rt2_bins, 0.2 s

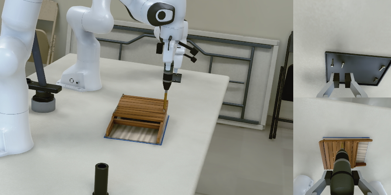R 516 30 262, 0 0 -100, 11 -99 0, 37. L 427 744 38, 0 0 -100, 23 -97 0, 10. Camera 830 -1692 751, -21 92 -34, 97 25 8

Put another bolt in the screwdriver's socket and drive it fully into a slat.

0 128 128 126 128 128 128 251 128 128 128 128 128 128 222
